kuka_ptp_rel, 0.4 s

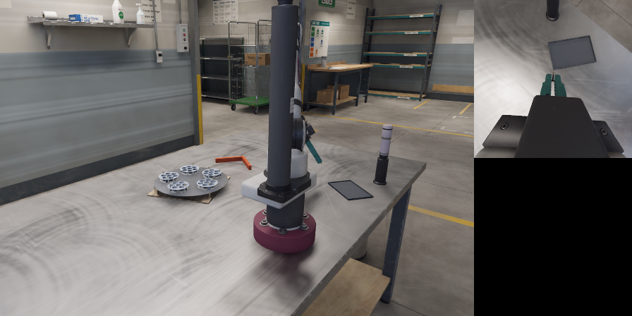R joints 56 34 114 -66 50 117, 99 -384 97, -43 -33 -84, -60 80 -1, 6. Camera -425 704 510, 61 -72 -33, -77 -64 -1

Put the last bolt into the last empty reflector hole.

PTP_REL {A1 -6.74, A2 0.53, A3 -6.09, A4 22.65, A5 2.00, A6 -14.13}
GRIP(3.3)
